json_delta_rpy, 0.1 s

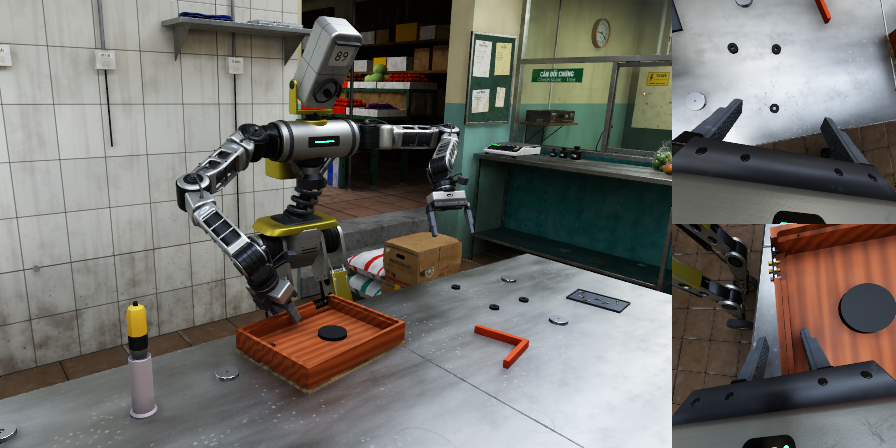R 436 -334 49, -15 56 -82, 97 26 0, 45. L 439 246 175, 47 -17 -86, -34 -94 0, 110. Base. Camera 1466 -965 587, -77 58 -25, 60 80 2

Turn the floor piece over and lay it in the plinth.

{"right": {"position": {"x": 0.4, "y": -0.2, "z": 13.8}, "rotation": {"roll": 0.1, "pitch": 0.0, "yaw": 0.2}}}
